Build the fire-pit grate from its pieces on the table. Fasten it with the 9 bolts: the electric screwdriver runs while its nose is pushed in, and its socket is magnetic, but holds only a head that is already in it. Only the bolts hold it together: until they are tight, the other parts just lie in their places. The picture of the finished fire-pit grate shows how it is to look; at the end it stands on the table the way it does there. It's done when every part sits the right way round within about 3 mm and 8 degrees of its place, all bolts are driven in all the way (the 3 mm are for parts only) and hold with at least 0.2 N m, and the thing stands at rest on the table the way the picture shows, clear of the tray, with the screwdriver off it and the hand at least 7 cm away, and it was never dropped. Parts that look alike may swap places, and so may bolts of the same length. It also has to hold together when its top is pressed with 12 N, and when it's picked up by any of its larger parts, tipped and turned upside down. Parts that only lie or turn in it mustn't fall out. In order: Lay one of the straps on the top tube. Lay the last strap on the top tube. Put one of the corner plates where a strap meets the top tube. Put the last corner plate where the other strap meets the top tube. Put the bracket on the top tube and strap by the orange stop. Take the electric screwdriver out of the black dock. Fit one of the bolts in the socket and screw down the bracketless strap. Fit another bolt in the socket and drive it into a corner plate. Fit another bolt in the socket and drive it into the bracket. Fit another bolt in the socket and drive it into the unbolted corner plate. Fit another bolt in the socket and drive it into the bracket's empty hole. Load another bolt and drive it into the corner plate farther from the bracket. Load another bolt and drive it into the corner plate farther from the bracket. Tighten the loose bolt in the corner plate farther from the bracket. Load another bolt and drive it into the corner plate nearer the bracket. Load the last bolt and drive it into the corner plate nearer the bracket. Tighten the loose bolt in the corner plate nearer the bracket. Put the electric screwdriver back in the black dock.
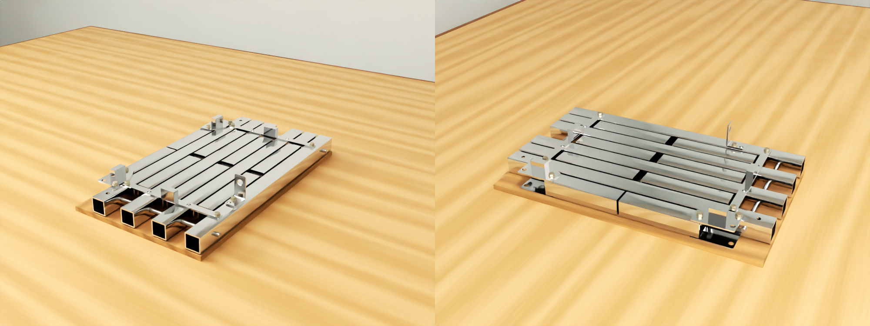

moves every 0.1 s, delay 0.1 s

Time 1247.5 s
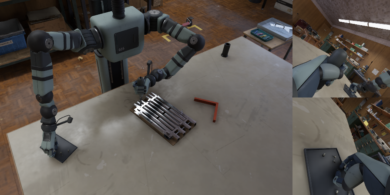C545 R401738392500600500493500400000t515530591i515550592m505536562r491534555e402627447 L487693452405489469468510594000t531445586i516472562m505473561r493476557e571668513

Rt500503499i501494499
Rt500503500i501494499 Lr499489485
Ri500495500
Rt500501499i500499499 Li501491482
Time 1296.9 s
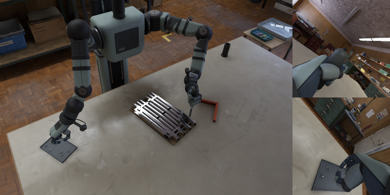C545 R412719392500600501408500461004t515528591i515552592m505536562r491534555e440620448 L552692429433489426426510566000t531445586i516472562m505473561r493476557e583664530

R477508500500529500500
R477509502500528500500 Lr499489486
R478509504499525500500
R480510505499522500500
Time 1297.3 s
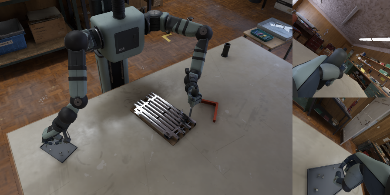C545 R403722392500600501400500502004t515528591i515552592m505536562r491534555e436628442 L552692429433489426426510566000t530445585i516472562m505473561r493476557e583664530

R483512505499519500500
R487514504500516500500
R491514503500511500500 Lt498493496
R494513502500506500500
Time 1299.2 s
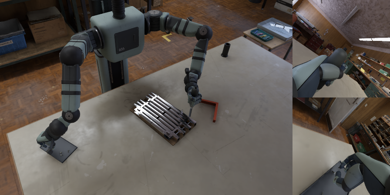C545 R395731393500600500405500531004t515528591i515552592m505536562r491534555e432637437 L552692429433489426426510566000t531445585i516472562m505473561r493476558e583664530

hold
hold
Lt498494497
hold
hold
hold
Lm500490486
hold
Lr498489485
hold
hold
Lt497494497
hold
Lm499490487r499489485
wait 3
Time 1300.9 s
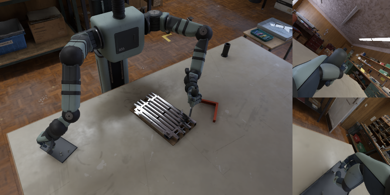C545 R395731393500600500405500531004t515528591i515552592m505536562r491534555e432637437 L552692429433489426426510566000t531446586i516472562m504473561r493476557e583664530

Lr500489485
Lm501490486
hold
Lt498493496
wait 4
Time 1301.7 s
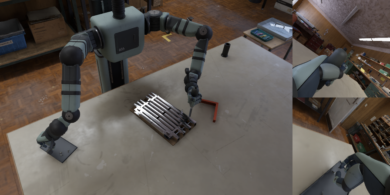C545 R395731393500600500405500531004t515528591i515552592m505536562r491534555e432637437 L552692429433489426426510566000t531445585i516472562m505473561r493476557e583664530

Lt497493495
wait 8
Lt498494496m500490487
hold
Lr499489486
hold
hold
hold
hold
hold
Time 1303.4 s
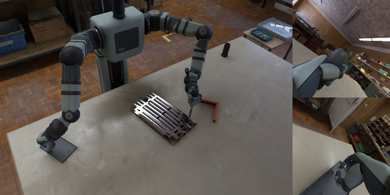C545 R395731393500600500405500531004t515528591i515552592m505536562r491534555e432637437 L552692429433489426426510566000t531445586i516472562m505473561r493476558e583664530

Lt498494497
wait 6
Lr498489485
L499500501
L498501501
L497502501
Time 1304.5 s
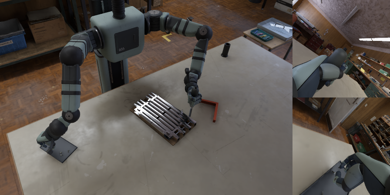C545 R395731393500600500405500531004t515528591i515552592m505536562r491534555e432637437 L552692429433489426426510566000t531445586i516472562m505473561r492476557e583664530

L498501501
L500501501r499489485
L500501501
L500500501
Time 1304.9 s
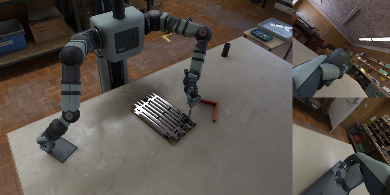C545 R395731393500600500405500531004t515528591i515552592m505536562r491534555e432637437 L552694428433489426426510566000t531445586i516472562m505473561r492476557e582665529

L500499500t497493496
L501499500r500489485
L501499502
hold
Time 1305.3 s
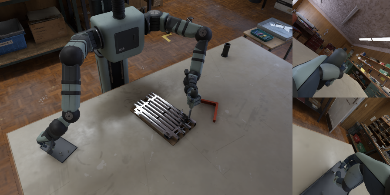C545 R395731393500600500405500531004t515528591i515552592m505536562r491534555e432637437 L552694428433489426426510566000t531445586i516472562m505473561r493476557e582665529

L500499503
L499499503
L498499502
L498498501
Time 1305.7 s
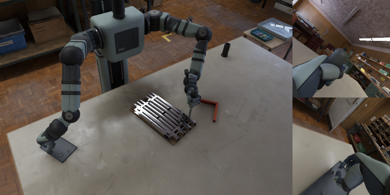C545 R395731393500600500405500531004t515528591i515552592m505536562r491534555e432637437 L552694429433489426426510566000t531445586i516472562m505473561r493476557e582666529

hold
L499498500t498493495
Lr499489486
L500498499m500490486
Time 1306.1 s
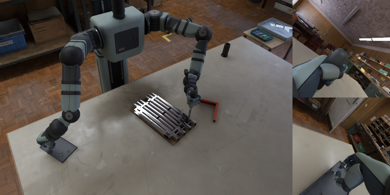C545 R395731393500600500405500531004t515528591i515552592m505536562r491534555e432637437 L551694428433489426426510566000t531445586i516472562m505473561r493476557e582665529

hold
L501499501
hold
L501499502
